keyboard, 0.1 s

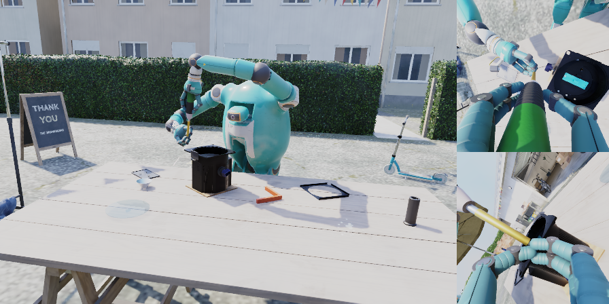R -191 360 1584, 52 10 -85, -52 83 -21, 0, tips 0 -4 128, 12 4 130, -12 4 130. L -181 209 1557, -14 97 20, 86 22 -46, 26, tips 0 22 144, 12 -22 146, -12 -22 146. Base. Camera 587, 1 26 97, 100 -3 0

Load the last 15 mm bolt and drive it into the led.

R> r1 L> k1 e6 j1 x15
